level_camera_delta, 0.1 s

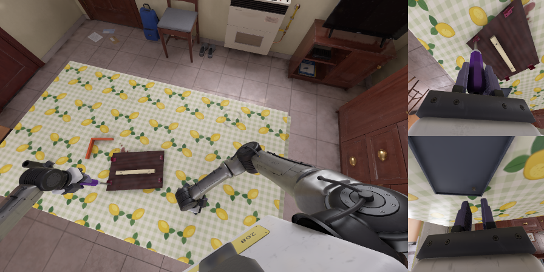R -6 825 -44, 42 90 -11, 27 0 96, 22. L -524 663 44, -1 100 2, 74 0 68, 29. Base. Camera 873, 0 93 36, 100 0 0

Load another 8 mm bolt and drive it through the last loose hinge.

R500502500500500499487 L499499500500500500471 B500500500
